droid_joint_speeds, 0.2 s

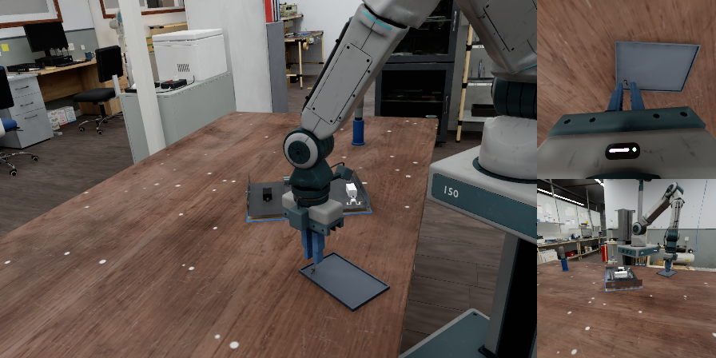R joints -10 47 -35 118 52 32 106, 473 -139 44, -1 0 -100, -19 98 0, 12. Torso joints 525. Base. Camera 864 394 497, -45 -80 -40, -85 52 -7

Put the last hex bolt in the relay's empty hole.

[0.06, 0.13, 0.11, -0.05, 0.11, -0.09, -0.04, 0.89, 0.000, 0.000, 0.000, 0.00]
